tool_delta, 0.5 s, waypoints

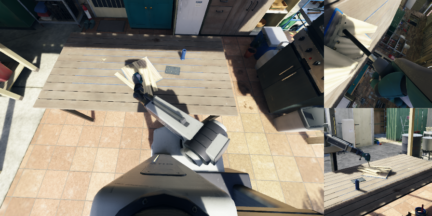R -166 740 580, 46 22 86, -88 1 47, 0, tips 35 65 102, 19 32 74, 5 28 74, -8 26 69, -20 27 70. Base. Camera 884, 0 93 36, 100 0 0

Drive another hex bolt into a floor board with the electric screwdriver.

R502499502500503503500t499505497i501499498m500501499r499503483l503501476 B500500500
